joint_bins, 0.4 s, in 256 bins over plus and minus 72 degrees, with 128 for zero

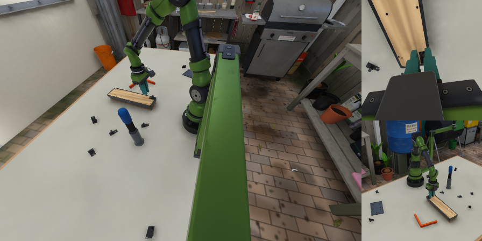R joints 34 17 22 119 -24 57 -16, 330 -88 89, -5 0 -100, -10 -99 0, 13. Camera -3 427 540, 14 -60 -78, -97 -23 0

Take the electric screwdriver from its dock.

127 126 126 128 130 130 136 34
